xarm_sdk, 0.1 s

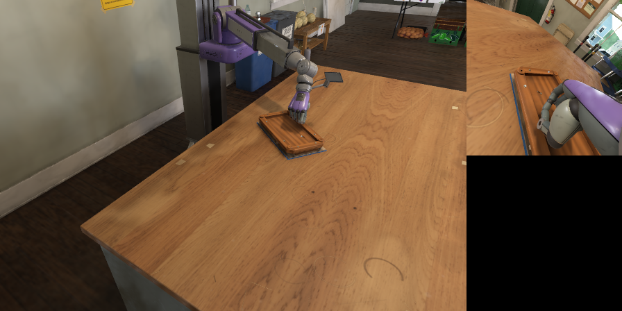R 718 -415 49, 10 2 -100, 13 -99 -1, 0, tips 18 43 103, 20 54 103, 7 32 70, -8 29 64, -17 31 57. Base. Camera 1141 -1509 698, -48 66 -58, 82 57 -2
arm.set_servo_cartesian([717.9, -415.1, 49.2, -179.5, -5.7, 7.7])
arm.set_gripper_position(0)
arm.move_thumb(17.7, 43.0, 102.8)
arm.move_index(19.7, 53.7, 102.6)
arm.move_middle(7.0, 32.1, 70.1)
arm.move_ring(-7.7, 28.8, 64.1)
arm.move_little(-17.2, 30.6, 56.7)
base.move(0.0, 0.0, 0.0)

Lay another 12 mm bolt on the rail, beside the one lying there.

arm.set_servo_cartesian([723.0, -447.9, 35.1, -179.9, -5.8, 6.8])
arm.move_thumb(18.6, 47.9, 99.7)
arm.move_index(20.5, 49.8, 100.2)
arm.move_middle(6.9, 32.1, 70.1)
arm.move_ring(-7.8, 28.9, 62.8)
arm.move_little(-16.5, 30.8, 58.1)
